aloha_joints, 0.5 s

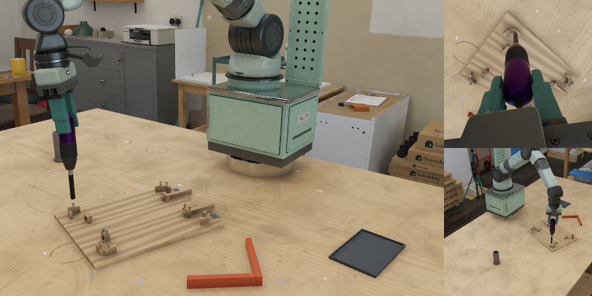R joints 6 47 -16 82 18 60 29, 531 -167 218, -7 9 -99, -84 -54 1, 34. Camera 1094 614 485, -78 -53 -33, -57 82 2
[0.109, 0.821, -0.282, 1.423, 0.322, 1.040, 0.511, 0.37]

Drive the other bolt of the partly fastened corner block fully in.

[0.111, 0.831, -0.280, 1.427, 0.324, 1.025, 0.507, 0.00]
